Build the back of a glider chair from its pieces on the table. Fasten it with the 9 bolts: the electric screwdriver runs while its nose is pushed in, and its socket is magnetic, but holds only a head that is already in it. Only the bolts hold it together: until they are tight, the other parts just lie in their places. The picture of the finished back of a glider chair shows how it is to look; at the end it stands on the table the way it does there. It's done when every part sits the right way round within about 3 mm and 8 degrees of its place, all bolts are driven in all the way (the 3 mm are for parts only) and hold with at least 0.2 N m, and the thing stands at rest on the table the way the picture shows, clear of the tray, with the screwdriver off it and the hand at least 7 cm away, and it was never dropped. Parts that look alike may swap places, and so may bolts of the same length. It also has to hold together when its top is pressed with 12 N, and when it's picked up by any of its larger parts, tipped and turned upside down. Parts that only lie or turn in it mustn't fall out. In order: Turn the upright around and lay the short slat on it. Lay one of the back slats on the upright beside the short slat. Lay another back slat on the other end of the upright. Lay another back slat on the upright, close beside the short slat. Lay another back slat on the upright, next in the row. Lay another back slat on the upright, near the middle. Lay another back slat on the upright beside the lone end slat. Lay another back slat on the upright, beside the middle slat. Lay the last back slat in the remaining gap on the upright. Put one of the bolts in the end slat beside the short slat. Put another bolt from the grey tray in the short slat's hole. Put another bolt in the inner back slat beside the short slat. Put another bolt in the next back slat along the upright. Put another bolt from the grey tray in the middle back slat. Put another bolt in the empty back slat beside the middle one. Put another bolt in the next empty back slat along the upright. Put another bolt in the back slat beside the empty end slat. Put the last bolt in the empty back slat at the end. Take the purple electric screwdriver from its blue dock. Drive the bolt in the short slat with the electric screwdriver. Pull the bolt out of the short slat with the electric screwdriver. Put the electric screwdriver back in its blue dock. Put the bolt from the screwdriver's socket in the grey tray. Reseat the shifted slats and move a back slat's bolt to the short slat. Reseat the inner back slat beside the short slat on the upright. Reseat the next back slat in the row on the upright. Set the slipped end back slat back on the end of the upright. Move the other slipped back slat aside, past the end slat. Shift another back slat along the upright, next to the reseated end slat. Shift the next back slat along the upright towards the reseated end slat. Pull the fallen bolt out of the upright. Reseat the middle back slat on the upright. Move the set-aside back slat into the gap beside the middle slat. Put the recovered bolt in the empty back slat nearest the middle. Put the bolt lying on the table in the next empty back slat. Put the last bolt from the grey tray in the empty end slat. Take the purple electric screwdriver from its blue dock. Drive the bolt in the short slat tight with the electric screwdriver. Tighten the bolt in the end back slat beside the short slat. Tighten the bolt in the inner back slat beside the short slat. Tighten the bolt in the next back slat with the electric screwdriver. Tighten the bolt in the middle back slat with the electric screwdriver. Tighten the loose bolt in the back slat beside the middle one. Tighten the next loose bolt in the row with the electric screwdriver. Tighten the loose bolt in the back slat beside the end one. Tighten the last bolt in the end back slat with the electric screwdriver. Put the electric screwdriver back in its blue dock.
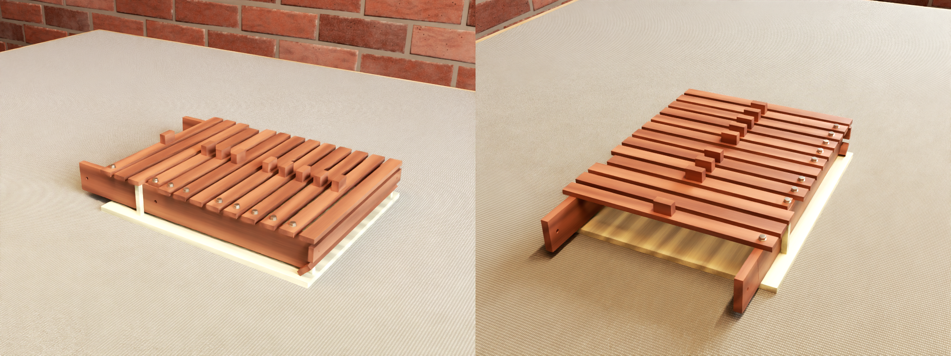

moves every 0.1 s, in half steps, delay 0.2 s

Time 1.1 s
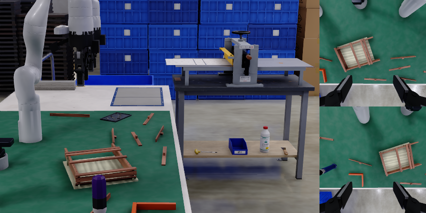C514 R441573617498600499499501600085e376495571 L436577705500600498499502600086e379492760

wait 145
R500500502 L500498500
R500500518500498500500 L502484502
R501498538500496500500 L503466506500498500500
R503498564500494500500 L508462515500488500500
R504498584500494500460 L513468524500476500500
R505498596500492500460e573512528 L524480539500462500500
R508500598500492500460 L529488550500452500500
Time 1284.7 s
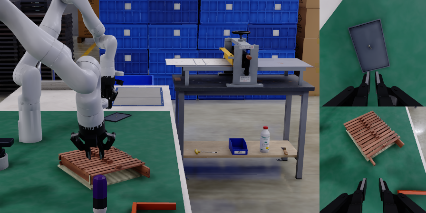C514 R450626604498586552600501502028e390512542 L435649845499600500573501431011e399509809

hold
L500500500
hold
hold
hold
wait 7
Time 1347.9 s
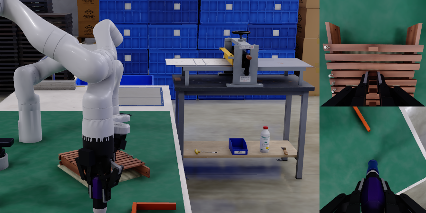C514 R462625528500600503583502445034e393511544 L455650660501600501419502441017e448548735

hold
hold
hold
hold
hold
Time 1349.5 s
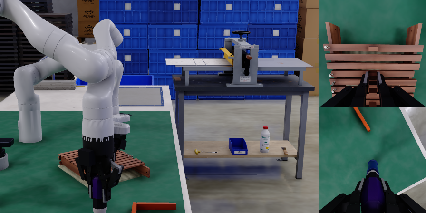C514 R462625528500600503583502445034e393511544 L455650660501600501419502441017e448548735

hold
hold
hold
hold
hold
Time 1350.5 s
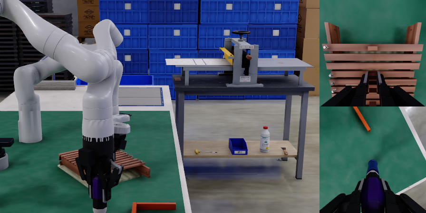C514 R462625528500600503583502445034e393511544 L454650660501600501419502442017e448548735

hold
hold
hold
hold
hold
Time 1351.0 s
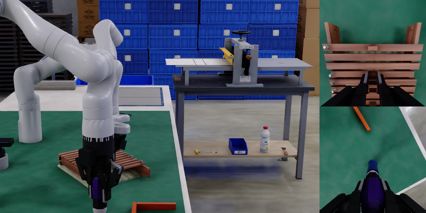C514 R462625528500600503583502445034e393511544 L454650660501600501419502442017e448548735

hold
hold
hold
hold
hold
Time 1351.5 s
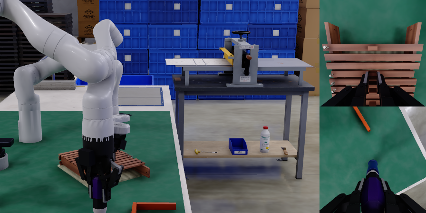C514 R462625528500600503583502445034e393511544 L454650660501600501419502442017e448548735

hold
hold
hold
hold
hold
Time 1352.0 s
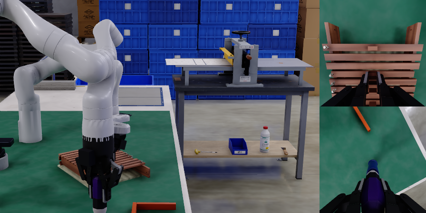C514 R462625528500600503583502445034e393511544 L454650660501600501419502442017e448548735

hold
hold
hold
hold
hold
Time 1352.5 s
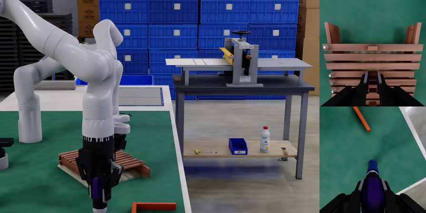C514 R462625528500600503583502445034e393511544 L454650660501600501419502442017e448548735

hold
hold
hold
hold
hold
hold
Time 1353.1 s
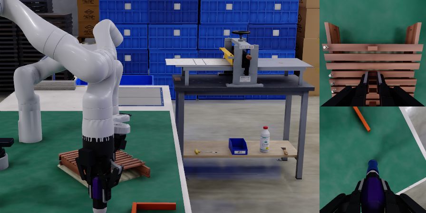C514 R462625528500600503583502445034e393511544 L454650660501600501419502442017e448548735

hold
hold
hold
hold
hold
hold
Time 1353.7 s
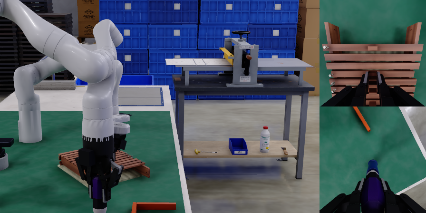C514 R462625528500600503583502445034e393511544 L454650660501600501419502442017e448548735

hold
hold
hold
hold
hold
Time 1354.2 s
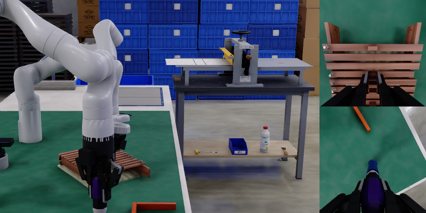C514 R462625528500600503583502445034e393511544 L454650660501600501419502442017e448548735

hold
hold
hold
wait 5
L498500500500500500515
L498500500500500500511
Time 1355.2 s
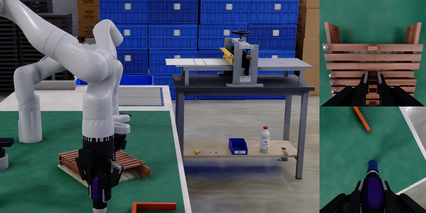C514 R462625528500600503583502445034e393511544 L454650660501600501419502442017e448548735

hold
hold
L502498500
L500482500
L500466502
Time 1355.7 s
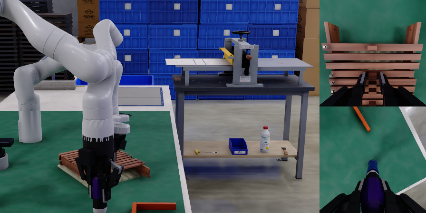C514 R462625528500600503583502445034e393511544 L454650660501600501419502442028e448548735

L500468500495494495500
L500484500491486491500
L500490500488482488500
L502490502486478486500
L500490500486478484500
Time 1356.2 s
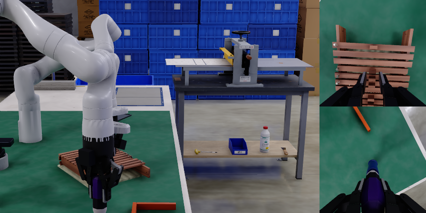C514 R462625528500600503583502445034e393511544 L454645660505600498422502438028e446543738

L500492500488478484500
L500490498488478484500
L500492500488478484500
L498490498489480481500e451448485
L500490498491478481500e437442468
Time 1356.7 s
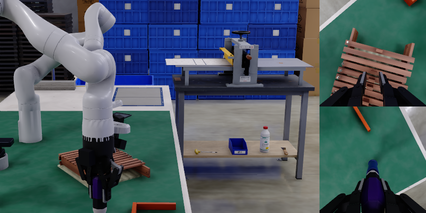C514 R462625528500600503583502445034e393511544 L454642660522597488439504421028e440532742

L500490500491478481500e430444459
L500492502491478481500e429450457
L498490502493480481500e429458453
L496490503495480480500e430468449
L496494503495480480500e434476447
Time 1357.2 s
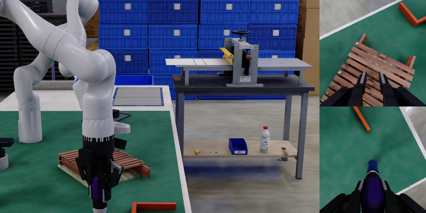C514 R462625528499600503583502445034e393511544 L454640660541590487457506410028e425519734

L497498505495480480500e437486442
L497502505497480480500
L498504502497478478500
L500508500499478478500
L502508500501478478500
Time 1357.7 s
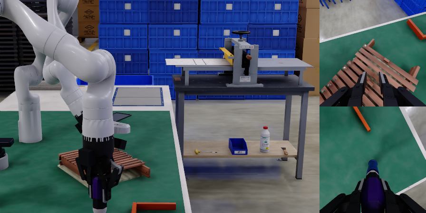C514 R462625528499600503583502445034e393511544 L453640661558581492476508403028e409514720

L502508500501480480500
L500508500500486486500
L500508500501494492472
L500508502
L498508502
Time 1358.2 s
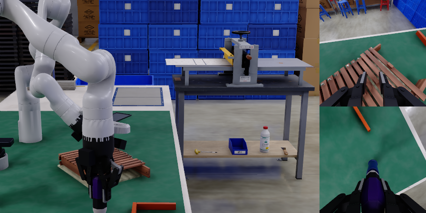C514 R462625528500600503583502445034e393511544 L454642661571571502493510401028e403520705

L500502500500500500500
hold
L500500500
hold
hold
hold
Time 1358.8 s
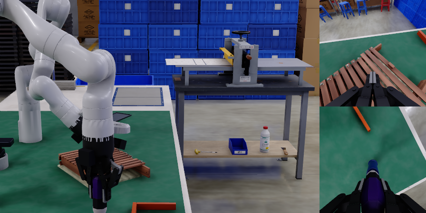C514 R462625528500600503583502445034e393511544 L454643661571570503494510401000e403521704

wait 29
L500506500
L500514500
L500520500
L500518500
L498516500
L498512500
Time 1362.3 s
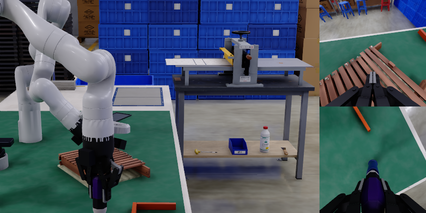C514 R462625528500600503583502445034e393511544 L454645661571570503494510401000e403523702

L500508500
L500508500
hold
hold
hold
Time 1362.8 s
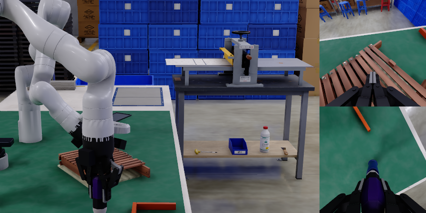C514 R462625528500600503583502445034e393511544 L454647661571570503494510401000e404524701

hold
hold
hold
hold
hold
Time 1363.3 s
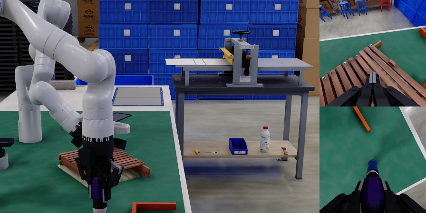C514 R462625528500600503583502445034e393511544 L454647661572570503494510401000e404524701

hold
hold
hold
hold
hold
hold
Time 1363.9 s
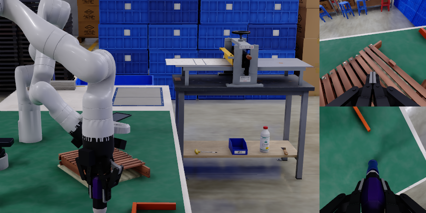C514 R462625528500600503583502445034e393511544 L454647661572570503494510401000e404524701

hold
hold
hold
hold
hold
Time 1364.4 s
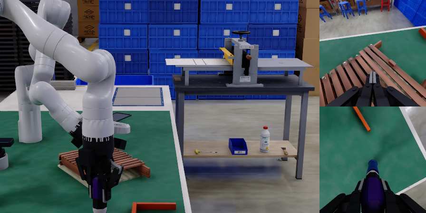C514 R462625528500600503583502445034e393511544 L454647661572570503494510401000e404524701

hold
hold
hold
hold
hold
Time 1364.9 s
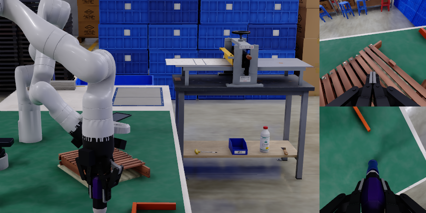C514 R462625528500600503583502445034e393511544 L454647661572570503494510401000e404524701

hold
hold
hold
hold
hold
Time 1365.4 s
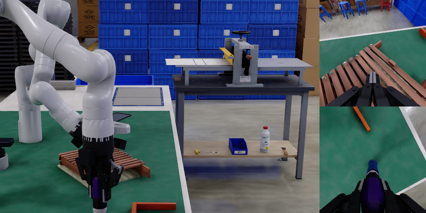C514 R462625528500600503583502445034e393511544 L454647661572570503494510401000e404524701

hold
hold
hold
hold
hold
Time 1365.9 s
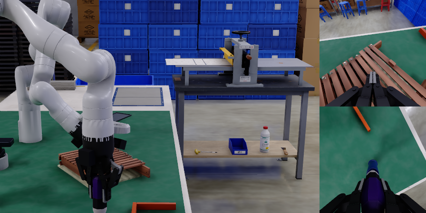C514 R462625528500600503583502445034e393511544 L454647661572570503494510401000e404524701

hold
hold
hold
hold
hold
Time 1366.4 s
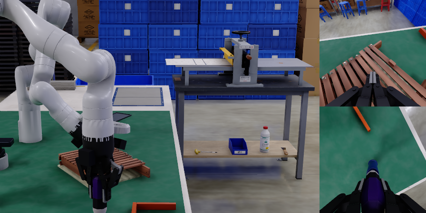C514 R462625528500600503583502445034e393511544 L454647661572570503494510401000e404524701

hold
hold
hold
hold
hold
hold
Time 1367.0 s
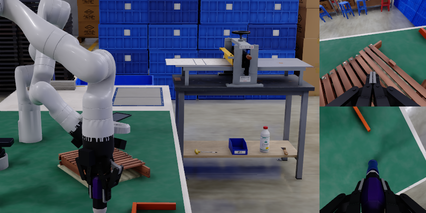C514 R462625528500600503583502445034e393511544 L454647661572570503494510401000e404524701

hold
hold
hold
hold
hold
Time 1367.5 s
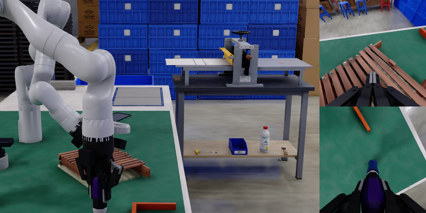C514 R462625528500600503583502445034e393511544 L454647661572570503494510401000e404524701

hold
hold
hold
hold
hold
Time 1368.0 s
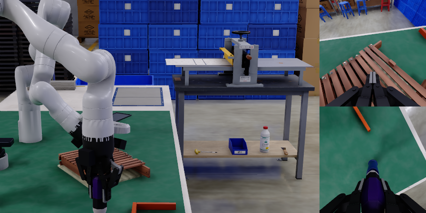C514 R462625528500600503583502445034e393511544 L454647661572570503494510401000e404524701

hold
hold
hold
hold
hold
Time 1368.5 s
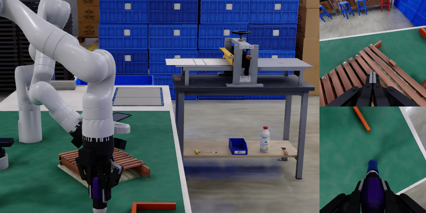C514 R462625528500600503583502445034e393511544 L454647661572570503494510401000e404524701

hold
hold
hold
hold
hold
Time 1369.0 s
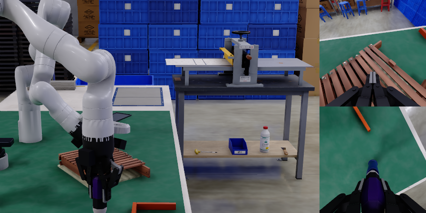C514 R462625528500600503583502445034e393511544 L454647661572570503494510401000e404524701

hold
hold
hold
hold
hold
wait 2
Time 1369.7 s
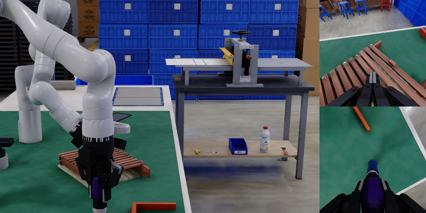C514 R462625528500600503583502445034e393511544 L454647661572570503494510401000e404524701

hold
hold
hold
hold
hold
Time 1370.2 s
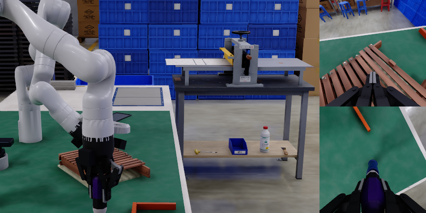C514 R462625528500600503583502445034e393511544 L454647661572570503494510401000e404524701

hold
hold
hold
hold
hold
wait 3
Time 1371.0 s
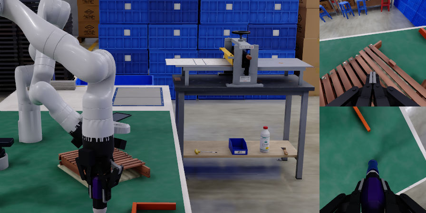C514 R462625528500600503583502445034e393511544 L454647661572570503494510401000e404524701

hold
hold
hold
hold
hold
hold
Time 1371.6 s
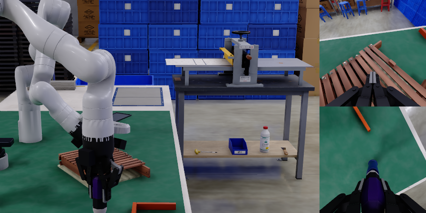C514 R462625528500600503583502445034e393511544 L454647661572570503494510401000e404524701

hold
hold
hold
hold
hold
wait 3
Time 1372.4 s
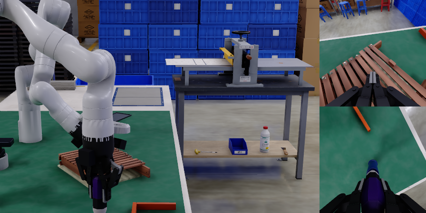C514 R462625528500600503583502445034e393511544 L454647661572570503494510401000e404524701

hold
hold
hold
hold
hold
